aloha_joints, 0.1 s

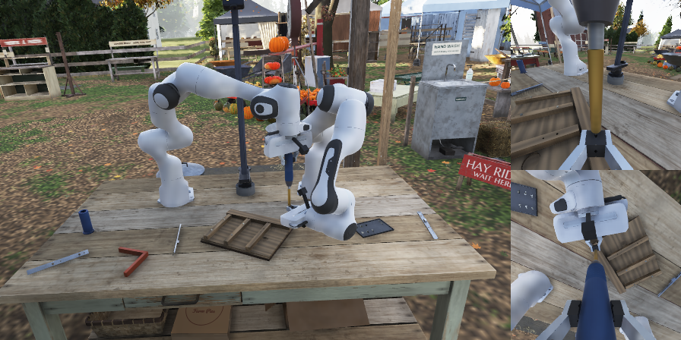R joints 18 26 47 92 -20 70 39, 417 190 329, 0 0 -100, 50 -87 0, 32. L joints -20 41 22 117 35 98 25, 423 196 123, -77 -64 -5, -64 77 0, 0. Camera 1645 69 798, -93 -1 -38, 1 100 -5
[-0.345, 0.718, 0.384, 2.046, 0.612, 1.711, 0.444, 0.01, 0.313, 0.457, 0.824, 1.614, -0.352, 1.228, 0.686, 0.39]

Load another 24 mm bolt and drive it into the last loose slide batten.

[-0.346, 0.715, 0.384, 2.048, 0.614, 1.713, 0.444, 0.00, 0.314, 0.456, 0.824, 1.610, -0.353, 1.230, 0.685, 0.00]
